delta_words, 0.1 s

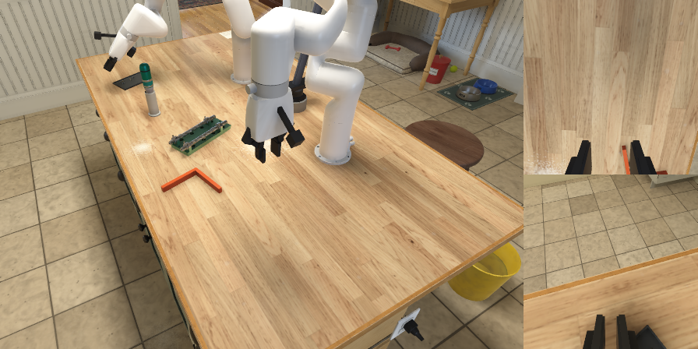R -640 657 1463, -64 75 -17, -24 2 97, 10. L 16 502 669, -1 100 0, -83 0 -56, 34. Camera 771, 0 66 76, 100 0 0

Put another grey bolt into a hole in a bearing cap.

R right 18 down 15 away 39 ccw 2 tipleft 3 open 1 L right 0
